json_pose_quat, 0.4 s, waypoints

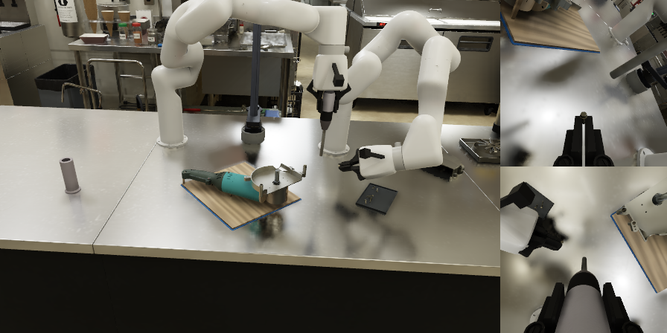R 329 239 280, 19 3 -98, 13 -99 -1, 38. L 355 323 80, -30 -88 -38, -74 -4 67, 2. Camera 1468 48 674, -88 -3 -48, -5 100 3
{"right": {"position": [0.329, 0.239, 0.280], "rotation": [0.009, -0.993, -0.064, -0.094], "gripper": 0.038}, "left": {"position": [0.355, 0.323, 0.080], "rotation": [0.546, 0.710, -0.429, 0.117], "gripper": 0.002}}

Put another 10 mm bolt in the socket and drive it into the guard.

{"right": {"position": [0.329, 0.239, 0.281], "gripper": 0.000}, "left": {"position": [0.348, 0.308, 0.076], "rotation": [0.570, 0.600, -0.513, 0.227], "gripper": 0.000}}
